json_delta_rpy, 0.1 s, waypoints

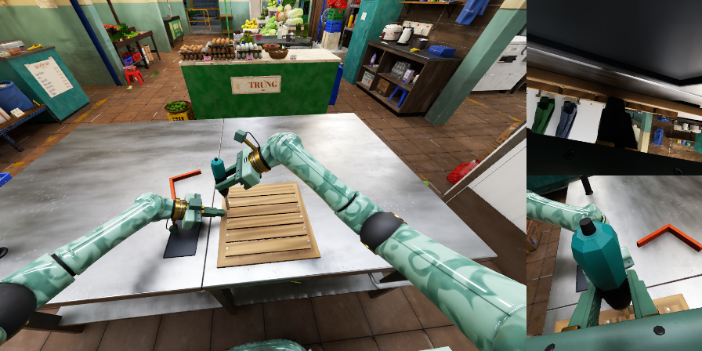R 530 80 185, 3 85 -53, 100 -4 0, 32. L 526 107 30, 15 -86 -50, 99 17 0, 0. Base. Head -6 45. Camera 169 -8 561, 70 -7 -71, -10 -100 0

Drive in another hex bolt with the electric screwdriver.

{"right": {"position": {"x": 0.2, "y": -0.2, "z": 0.6}, "rotation": {"roll": 0.3, "pitch": 0.2, "yaw": 0.5}, "grip": 0.20}, "left": {"position": {"x": -0.6, "y": 0.6, "z": -3.0}, "rotation": {"roll": 0.5, "pitch": 0.1, "yaw": -0.1}}, "base": {"forward": -0.1, "left": -0.3, "turn_left": 0.0}, "head": {"pan": 0.3, "tilt": 0.0}}
